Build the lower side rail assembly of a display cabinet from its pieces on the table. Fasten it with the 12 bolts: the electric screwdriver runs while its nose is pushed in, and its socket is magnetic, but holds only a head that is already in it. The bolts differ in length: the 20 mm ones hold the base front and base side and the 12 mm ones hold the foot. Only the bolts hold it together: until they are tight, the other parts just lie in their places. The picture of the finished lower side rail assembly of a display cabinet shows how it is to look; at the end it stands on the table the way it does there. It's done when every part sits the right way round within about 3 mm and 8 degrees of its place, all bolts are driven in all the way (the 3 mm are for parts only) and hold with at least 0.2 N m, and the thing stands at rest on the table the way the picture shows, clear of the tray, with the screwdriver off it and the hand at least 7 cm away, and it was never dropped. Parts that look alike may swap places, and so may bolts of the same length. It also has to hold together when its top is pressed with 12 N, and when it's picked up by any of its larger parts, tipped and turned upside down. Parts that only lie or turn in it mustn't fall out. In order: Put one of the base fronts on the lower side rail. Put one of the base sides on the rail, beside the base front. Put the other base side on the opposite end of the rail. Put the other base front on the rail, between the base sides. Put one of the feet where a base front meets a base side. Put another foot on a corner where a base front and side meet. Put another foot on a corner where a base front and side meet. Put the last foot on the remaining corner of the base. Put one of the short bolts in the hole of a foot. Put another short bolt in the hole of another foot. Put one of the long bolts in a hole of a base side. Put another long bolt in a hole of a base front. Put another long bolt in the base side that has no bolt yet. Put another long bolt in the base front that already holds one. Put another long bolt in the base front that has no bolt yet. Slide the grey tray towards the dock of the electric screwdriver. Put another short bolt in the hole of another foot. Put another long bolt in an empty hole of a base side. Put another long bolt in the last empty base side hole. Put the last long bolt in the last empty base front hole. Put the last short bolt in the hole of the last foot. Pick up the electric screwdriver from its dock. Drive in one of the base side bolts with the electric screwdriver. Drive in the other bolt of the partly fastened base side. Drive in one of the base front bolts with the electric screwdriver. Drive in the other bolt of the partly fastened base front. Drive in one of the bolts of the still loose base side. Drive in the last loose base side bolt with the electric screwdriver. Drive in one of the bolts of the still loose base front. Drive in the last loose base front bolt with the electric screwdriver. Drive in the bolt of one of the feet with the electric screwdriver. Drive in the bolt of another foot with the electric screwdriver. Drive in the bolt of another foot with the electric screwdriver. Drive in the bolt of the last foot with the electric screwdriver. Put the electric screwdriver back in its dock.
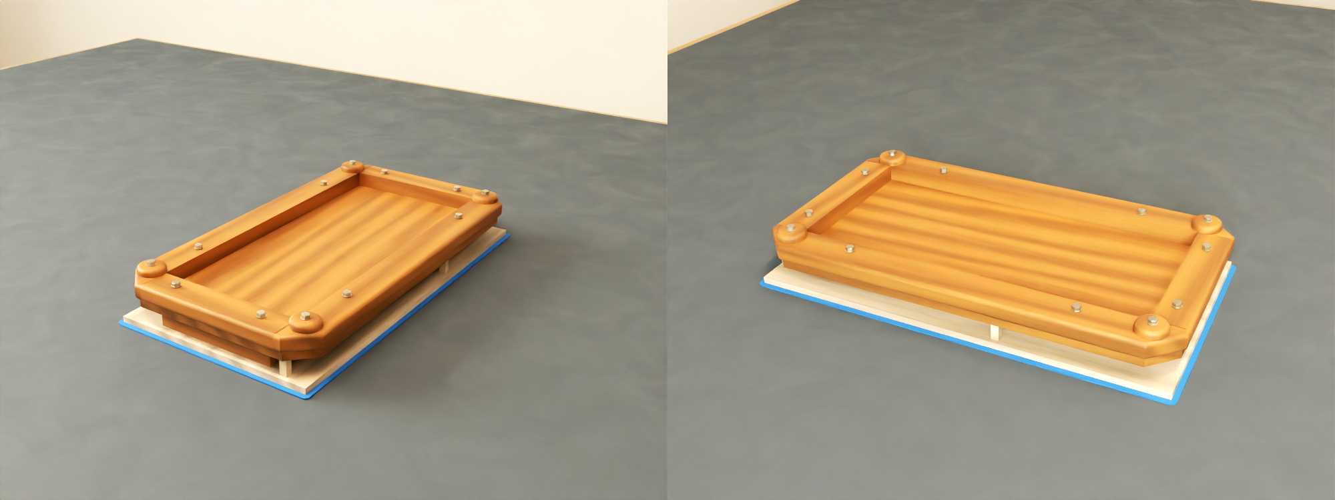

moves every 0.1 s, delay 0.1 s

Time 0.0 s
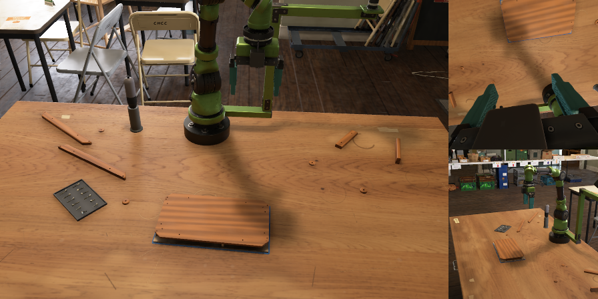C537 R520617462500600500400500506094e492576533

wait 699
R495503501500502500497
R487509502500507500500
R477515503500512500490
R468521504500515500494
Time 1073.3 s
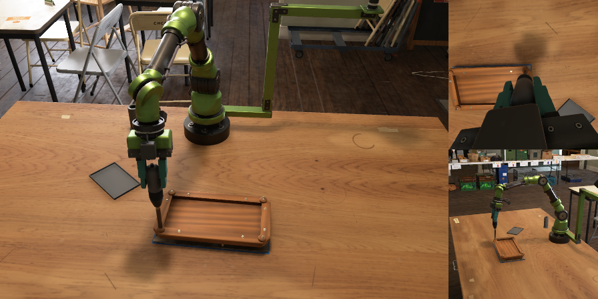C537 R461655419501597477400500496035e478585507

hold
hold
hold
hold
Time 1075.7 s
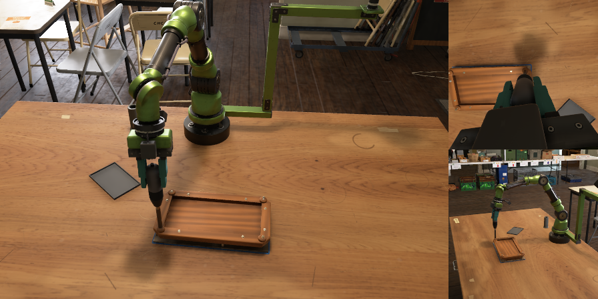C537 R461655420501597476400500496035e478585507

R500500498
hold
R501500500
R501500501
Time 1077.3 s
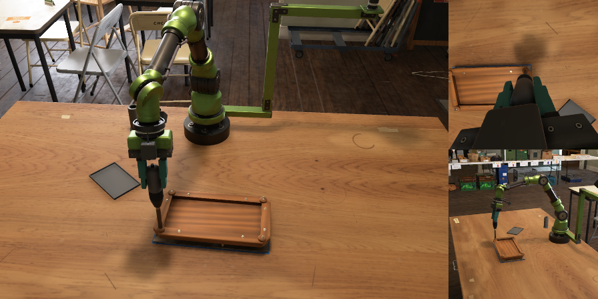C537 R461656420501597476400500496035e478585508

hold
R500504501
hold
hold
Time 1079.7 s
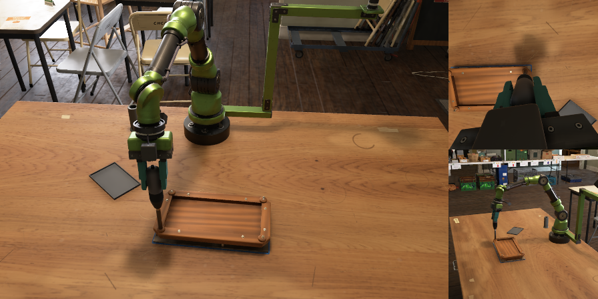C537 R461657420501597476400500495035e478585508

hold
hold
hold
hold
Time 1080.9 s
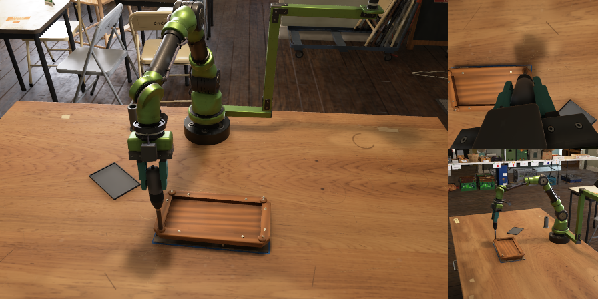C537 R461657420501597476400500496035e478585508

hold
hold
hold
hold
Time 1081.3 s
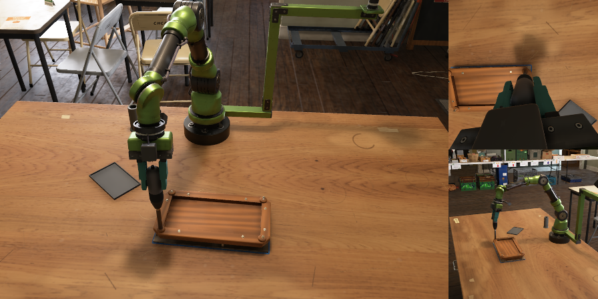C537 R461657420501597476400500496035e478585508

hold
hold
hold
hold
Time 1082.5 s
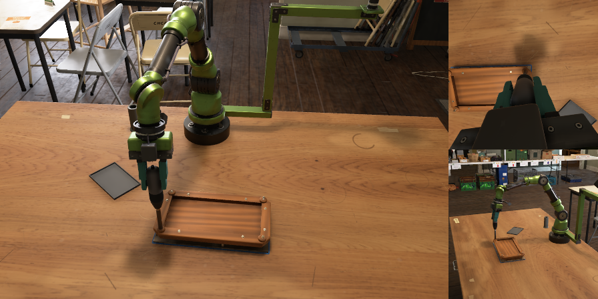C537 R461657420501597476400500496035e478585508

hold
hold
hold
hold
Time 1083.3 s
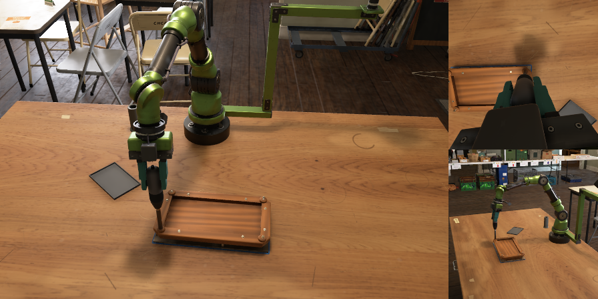C537 R461657420501597476400500496035e478585508

hold
hold
hold
hold
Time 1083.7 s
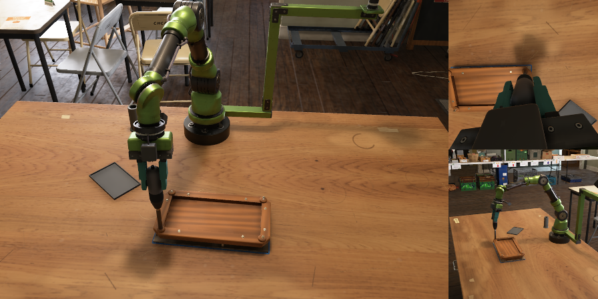C537 R461657420501597476400500496035e478585508

hold
hold
hold
hold
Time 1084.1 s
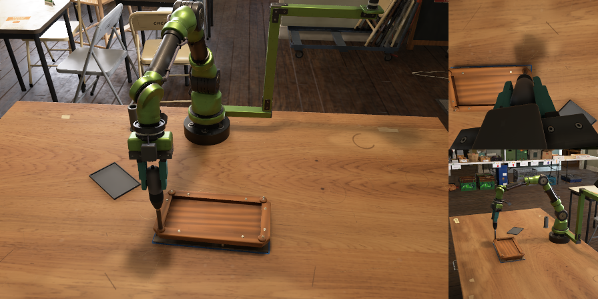C537 R461657420501597476400500496035e478585508

hold
hold
hold
hold
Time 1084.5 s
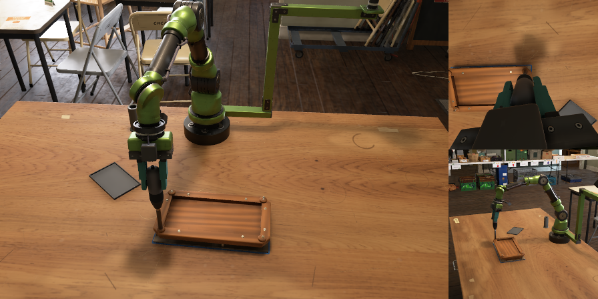C537 R461657420501597476400500496035e478585508

hold
hold
hold
hold
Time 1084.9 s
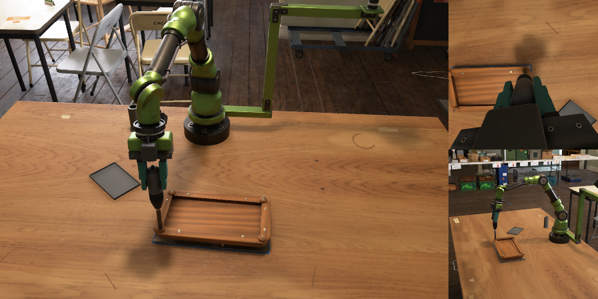C537 R461657420501597476400500496035e478585508

hold
hold
hold
hold
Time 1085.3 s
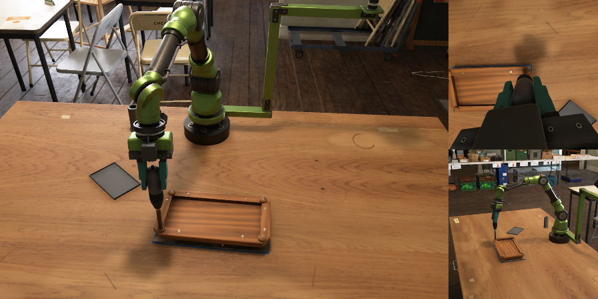C537 R461657420501597476400500496035e478585508

hold
hold
hold
hold
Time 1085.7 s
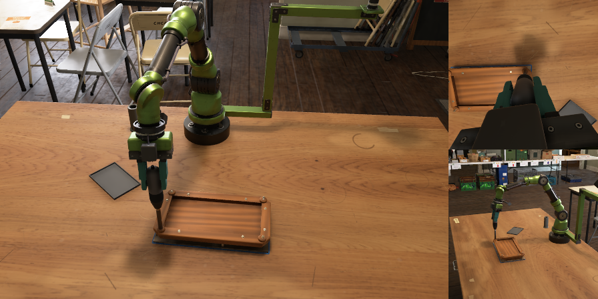C537 R461657420501597476400500496035e478585508

hold
hold
hold
hold
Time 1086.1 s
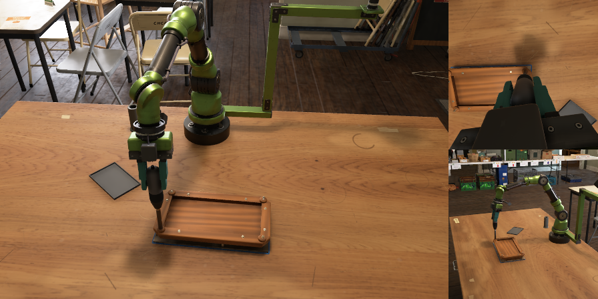C537 R461657420501597476400500496035e478585508

hold
hold
hold
hold
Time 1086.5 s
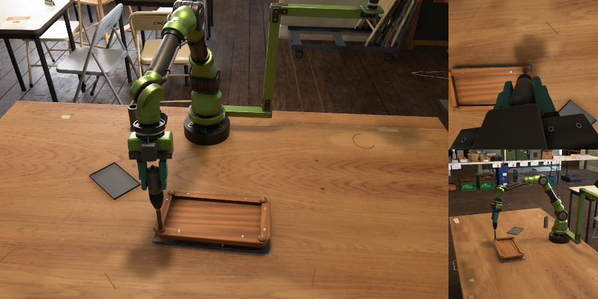C537 R461657420501597476400500496035e478585508

hold
hold
hold
hold
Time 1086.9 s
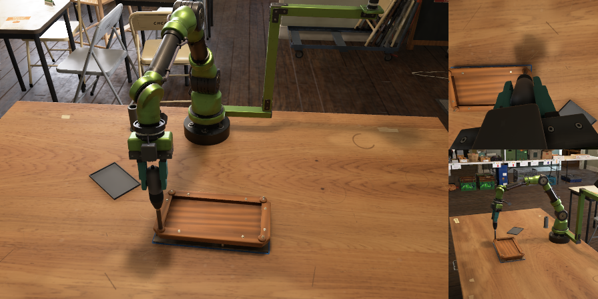C537 R461657420501597476400500496035e478585508

hold
hold
hold
hold
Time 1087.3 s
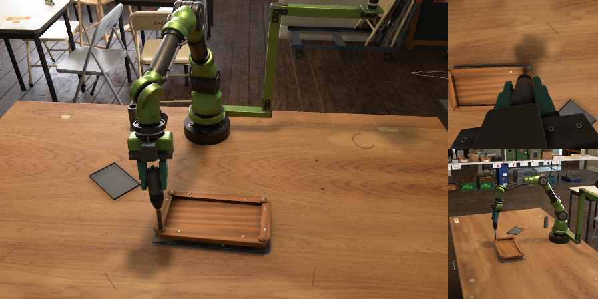C537 R461657420501597476400500496035e478585508

hold
hold
hold
hold
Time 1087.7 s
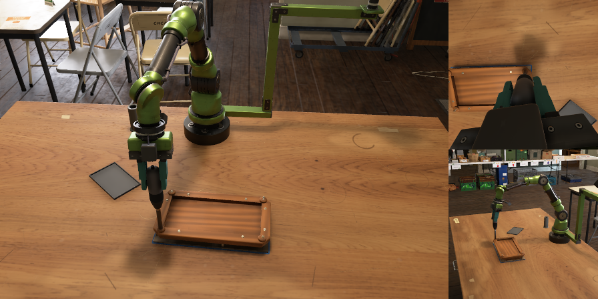C537 R461657420501597476400500496035e478585508

hold
hold
hold
hold
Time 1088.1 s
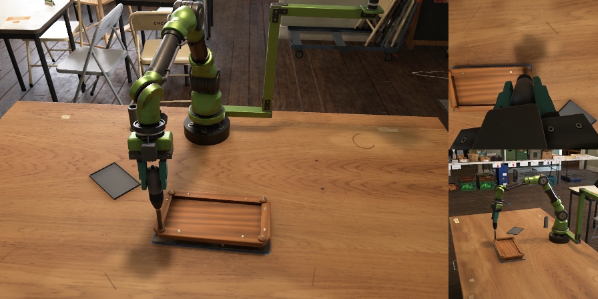C537 R461657420501597476400500496035e478585508

hold
hold
hold
hold
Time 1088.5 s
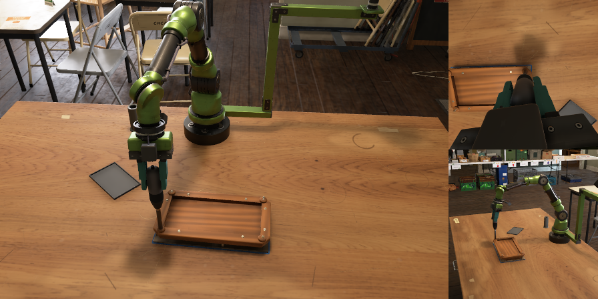C537 R461657420501597476400500496035e478585508

hold
hold
hold
hold
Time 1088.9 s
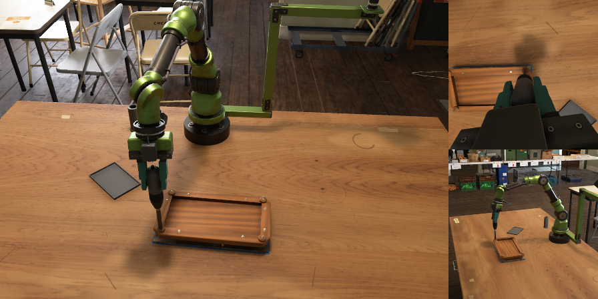C537 R461657420501597476400500496035e478585508

hold
hold
hold
hold
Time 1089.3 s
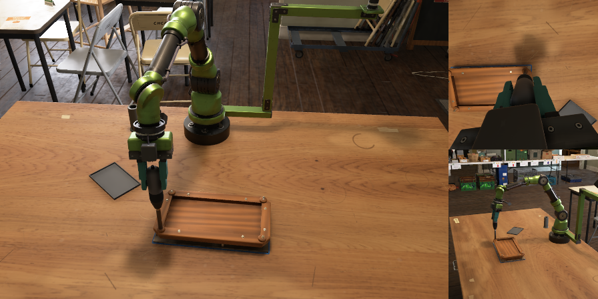C537 R461657420501597476400500496035e478585508

hold
hold
hold
hold
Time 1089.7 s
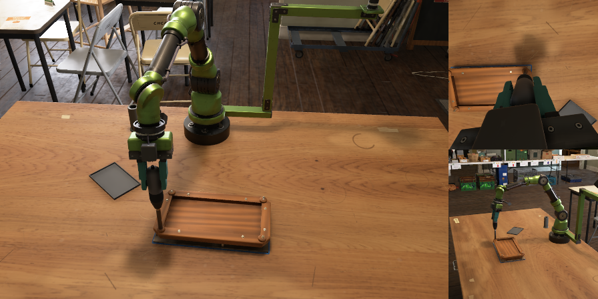C537 R461657420501597476400500496035e478585508

hold
hold
hold
hold
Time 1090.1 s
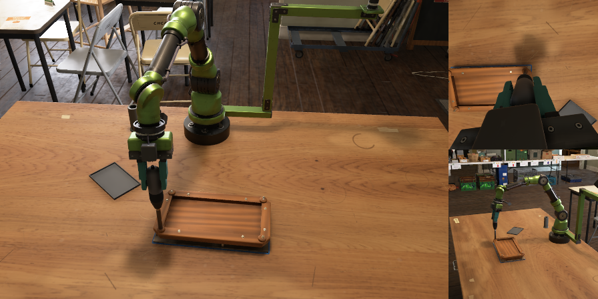C537 R461657420501597476400500496035e478585508

hold
hold
hold
hold
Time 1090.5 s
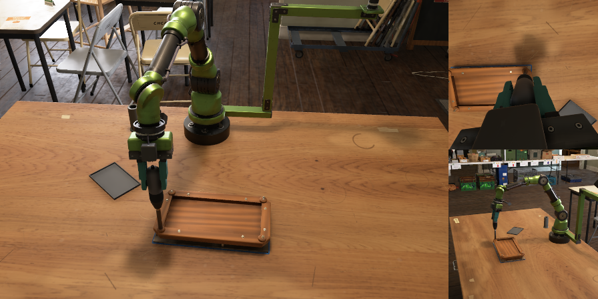C537 R461657420501597476400500496035e478585508

hold
hold
hold
hold
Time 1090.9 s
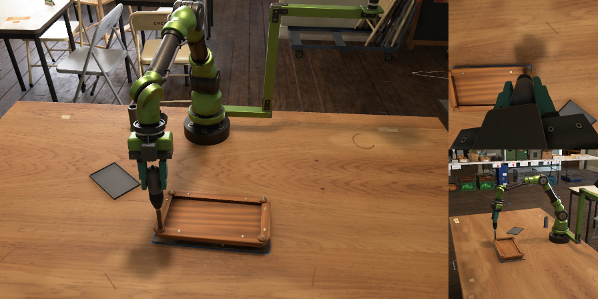C537 R461657420501597476400500496035e478585508

hold
hold
hold
hold
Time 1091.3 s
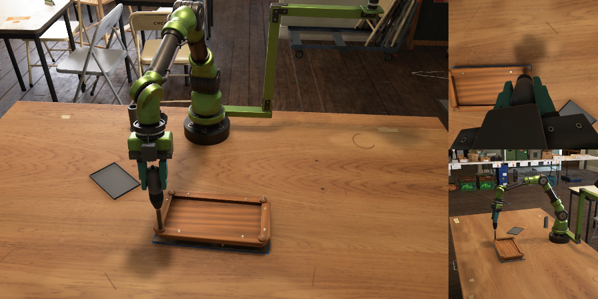C537 R461657420501597476400500496035e478585508

hold
hold
hold
hold
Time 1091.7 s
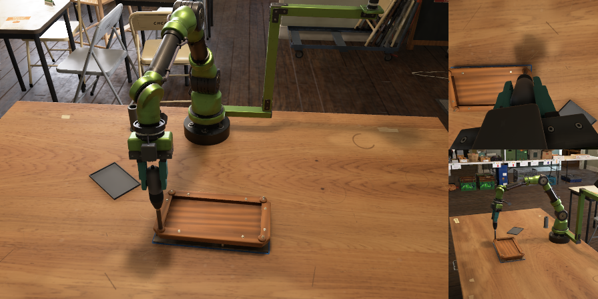C537 R461657420501597476400500496035e478585508

hold
hold
hold
R500501500
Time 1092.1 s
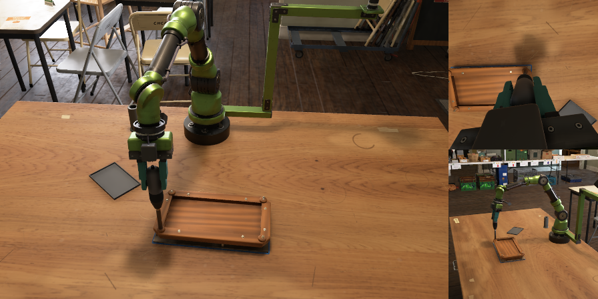C537 R461657420501597476400500496035e478585508

R500497499
R500494499
R501491499
R507486498
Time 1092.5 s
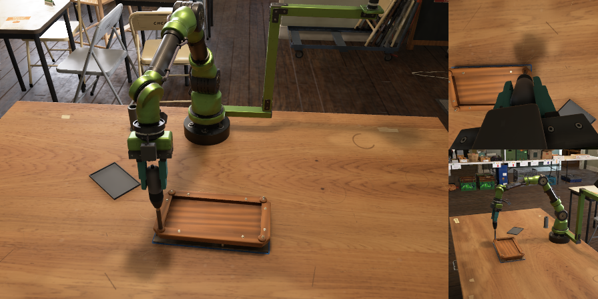C537 R461656420501597477400500496035e478585507

R515486497501500501500
R529490495
R540494492502500502500
R547496490502500502500
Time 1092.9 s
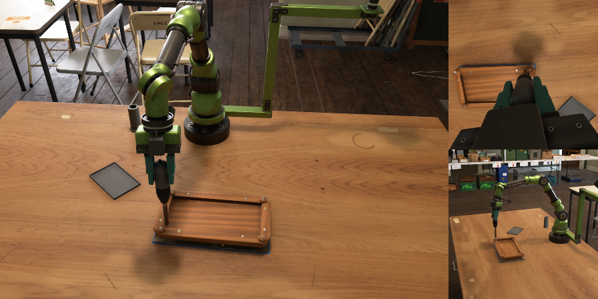C537 R468651418500598478400499496035e481585507

R550498489502500502500
R551498489502500502500
R551498489502500502500
R551497490502500502500
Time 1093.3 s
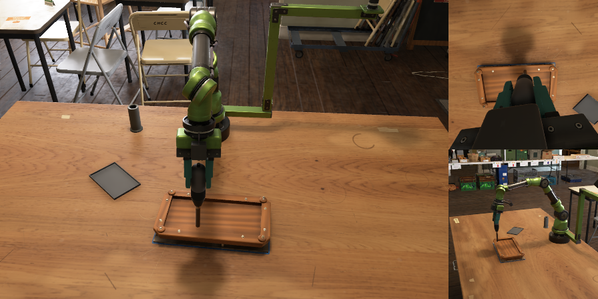C537 R490651414496598481400496496035e489588502

R551497490502500502500
R551497490502500502500
R551498490502500502500
R546498490
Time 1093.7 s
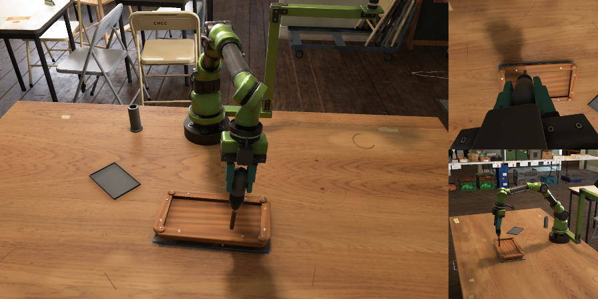C537 R516649410492599485400492496035e503598492

R538498491501500501500
R527498493501500501500
R517499496501499501500
R508500498
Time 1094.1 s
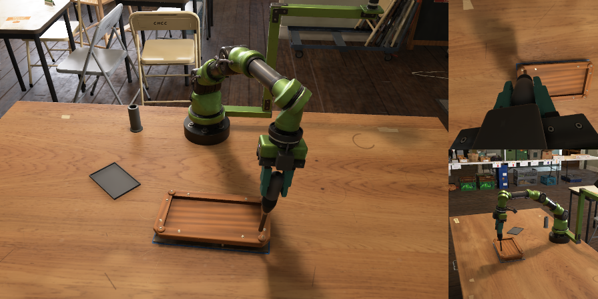C537 R530649407490599487401490496035e510608486

hold
R500500500
hold
hold
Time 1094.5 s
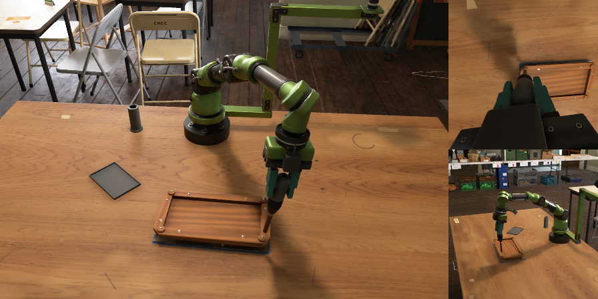C537 R532650407490599488401490495035e511611485

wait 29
R500500500
R500502501
R500505502
R499506502
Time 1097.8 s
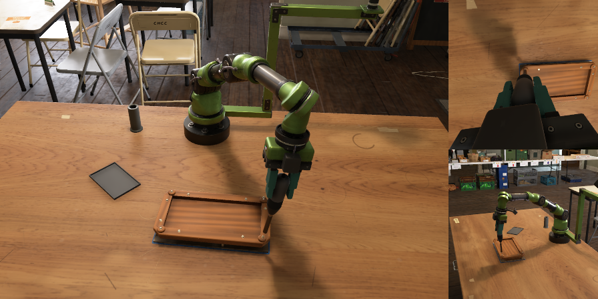C537 R532650407490599488401490495035e511610485

R499506502
R499505501
R499504501
R500503501
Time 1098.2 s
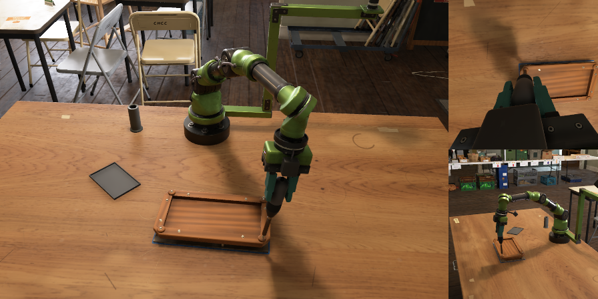C537 R532654408490599488401490495035e510607487

R500502500
R500502501
hold
R500499500
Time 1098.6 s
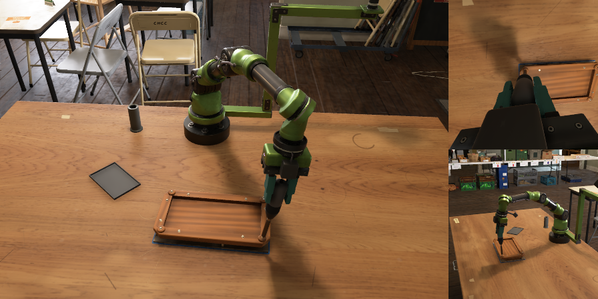C537 R532655408490599488401490495035e510607487

hold
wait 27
R500500500
R499501500
R499501501
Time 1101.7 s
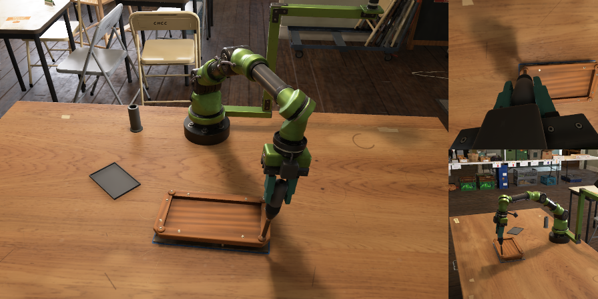C537 R532655408490599488401490495035e510607487

R500501501
R500500501
R498500502499500499500
R496499504497500498500
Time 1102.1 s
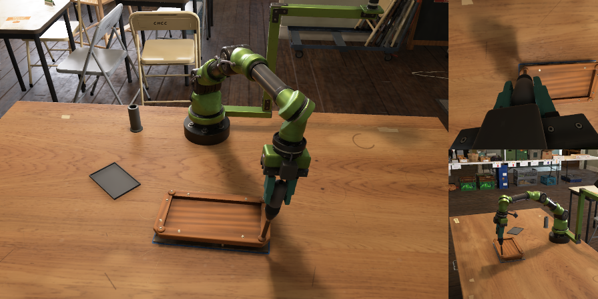C537 R532656408490599488401490495035e510606487

R495498506497500497500
R494498506497500496500
R494498506496500496500
R494498506496500496500
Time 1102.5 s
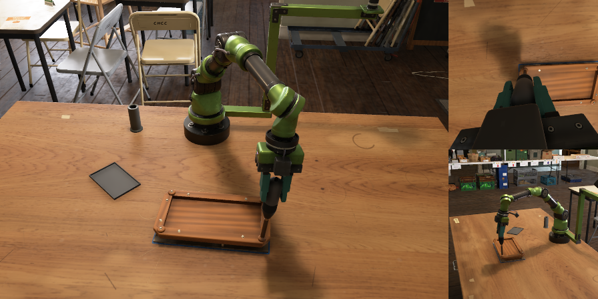C537 R529656410495598483400494496035e506599493

R495498506497501497500
R496498504498501498500
R498499503499500499500
R499499502
